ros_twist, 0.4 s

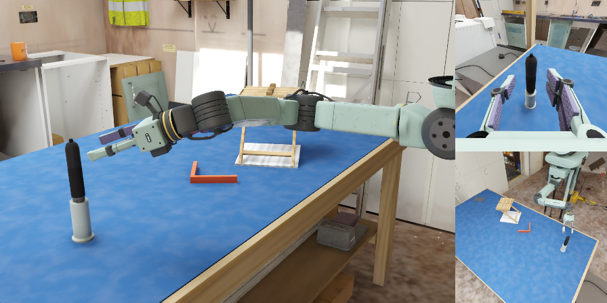R 810 437 211, 85 40 -35, 43 -90 1, 58. Base. Camera 27 1085 529, 56 -77 -32, -81 -58 -1

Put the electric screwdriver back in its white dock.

finished: true
